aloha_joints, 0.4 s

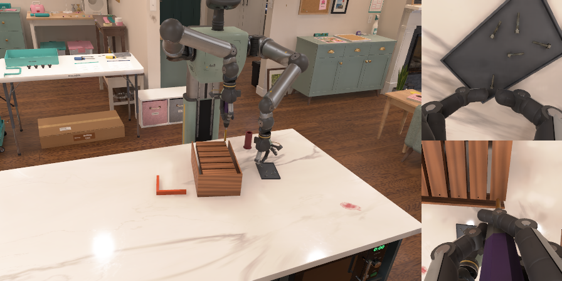R joints 120 24 -111 126 -68 14 17, 415 -81 1021, 4 0 -100, -99 12 -4, 23, tips 0 -11 144, 23 -8 141, 0 30 147, -23 -8 141. L joints 92 11 -127 87 -57 4 -73, 513 85 790, -2 5 -100, 50 -86 -6, 8, tips 0 13 129, 23 -102 129, 0 -12 130, -23 -103 129. Torso joints 757. Base. Camera 1864 -816 1729, -81 36 -46, 38 92 5
[1.611, 0.188, -2.221, 1.518, -0.989, 0.076, -1.277, 0.06, 0.000, 0.013, 0.129, 0.023, -0.102, 0.129, 0.000, -0.012, 0.130, -0.023, -0.103, 0.129, 2.087, 0.418, -1.944, 2.195, -1.179, 0.249, 0.299, 0.18, 0.000, -0.011, 0.144, 0.023, -0.008, 0.141, 0.000, 0.030, 0.147, -0.023, -0.008, 0.141, 0.757, 0.000, 0.000, 0.000]

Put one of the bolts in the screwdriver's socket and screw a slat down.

[1.611, 0.188, -2.221, 1.519, -0.989, 0.076, -1.277, 0.06, 0.000, 0.013, 0.129, 0.023, -0.102, 0.130, 0.000, -0.012, 0.130, -0.023, -0.103, 0.129, 2.074, 0.416, -1.952, 2.191, -1.175, 0.234, 0.295, 0.07, 0.000, 0.015, 0.130, 0.023, -0.009, 0.140, 0.000, -0.004, 0.132, -0.023, -0.009, 0.141, 0.757, 0.000, 0.000, 0.000]
